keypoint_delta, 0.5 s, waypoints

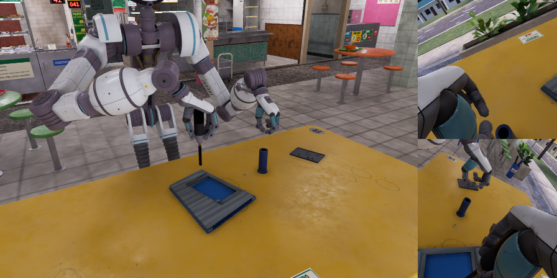R -43 417 961, -5 100 2, 98 4 21, 24, tips 20 31 152, 34 74 154, 8 77 154. L 235 507 1161, -8 99 -9, -61 2 79, 0, tips 24 -43 133, 27 -73 136, 9 -54 93. Base. Camera 1458, -1 42 91, 100 3 0

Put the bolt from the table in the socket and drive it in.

R402494431516501504486500500t502529491i497484494m500482491 L425557444501500501491501506t500500501i500500500m500500500 B500500500
